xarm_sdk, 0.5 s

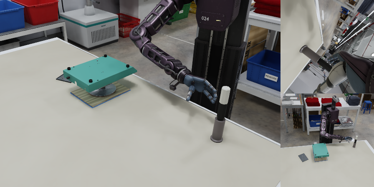R 495 107 140, 85 49 -21, -51 86 -7, 81, tips 13 -11 103, 18 89 104, 3 90 105, -11 90 102, -24 88 86. Base. Camera 1391 361 705, -74 -43 -51, -51 86 1
arm.set_servo_cartesian([495.2, 107.0, 139.5, -161.0, 77.0, -130.7])
arm.set_gripper_position(850)
arm.move_thumb(12.8, -10.6, 103.2)
arm.move_index(17.8, 89.0, 104.0)
arm.move_middle(3.0, 89.8, 105.1)
arm.move_ring(-10.5, 90.3, 102.0)
arm.move_little(-23.7, 88.1, 85.6)
base.move(0.0, 0.0, 0.0)

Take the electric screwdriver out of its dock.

arm.set_servo_cartesian([476.0, 158.2, 130.8, -120.6, 81.4, -82.3])
arm.move_thumb(12.8, -10.3, 103.3)
arm.move_index(17.8, 88.8, 104.3)
arm.move_middle(3.0, 89.9, 105.1)
arm.move_ring(-11.0, 90.6, 101.9)
arm.move_little(-23.6, 88.2, 85.7)
base.move(-0.1, 0.0, 0.0)
